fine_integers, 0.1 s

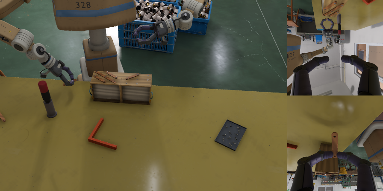R 337 -175 848, 3 56 -83, -100 7 2, 7, tips 0 -12 130, 0 11 129. L 401 121 1089, 0 -97 -23, 100 0 0, 28, tips 0 23 130, 0 -22 131. Base. Camera 1437 -134 1781, -69 20 -70, 27 96 1
33682,-17512,84823,-18061,19503,5735,687,0,-1231,13016,0,1116,12924,40067,12087,108908,13834,13763,-10908,2837,0,2274,13006,0,-2223,13098,0,0,0

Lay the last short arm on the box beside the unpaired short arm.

34116,-15956,86793,-17544,18782,6505,0,0,-736,12733,0,418,12627,40073,12030,108770,13623,13641,-11111,2900,0,2333,13008,0,-2236,13089,1,2,0
